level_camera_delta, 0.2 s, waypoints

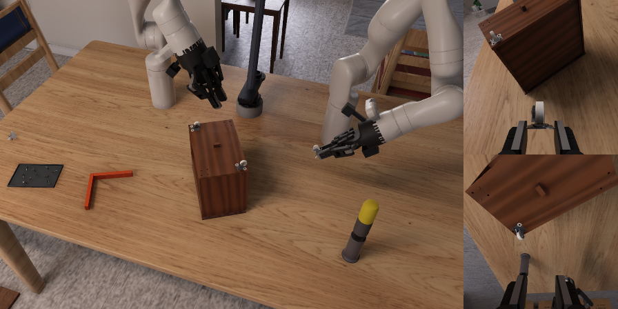R -34 606 800, 46 87 -20, 40 0 92, 26. L 261 751 754, -80 60 7, 31 30 90, 24. Camera 967, 0 71 70, 100 -1 0

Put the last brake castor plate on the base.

R500500500500500500500 L453485505510503512490
